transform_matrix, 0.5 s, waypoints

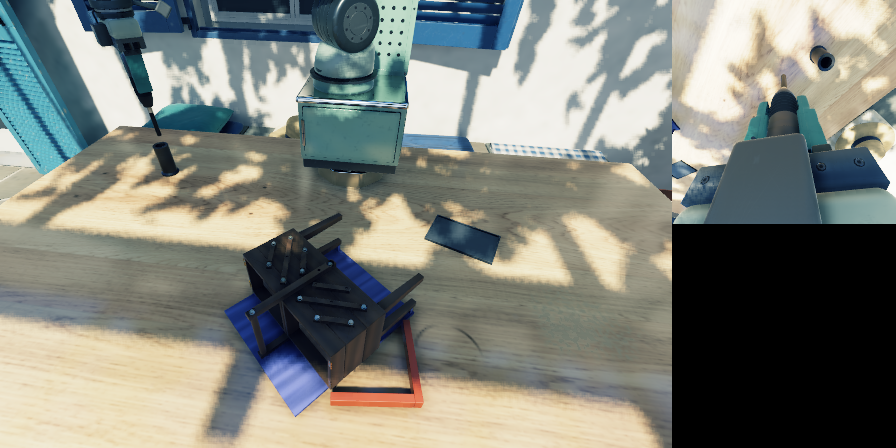R 166 -450 271, 1 -1 -100, -67 -74 0, 32. Camera 816 61 502, -74 -9 -66, -14 99 1
matrix: 0.744 -0.668 0.013 0.166 -0.668 -0.744 -0.006 -0.450 0.014 -0.004 -1.000 0.271; gripper: 0.032

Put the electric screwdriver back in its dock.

matrix: 0.743 -0.669 0.013 0.100 -0.669 -0.743 -0.008 -0.508 0.015 -0.002 -1.000 0.236; gripper: 0.022
